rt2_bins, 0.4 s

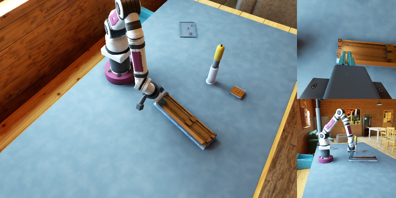R 292 -61 38, 13 47 -87, 96 -28 -1, 6. Camera 606 -670 946, -33 51 -80, 84 55 0

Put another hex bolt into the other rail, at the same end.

0 128 128 128 128 128 128 188
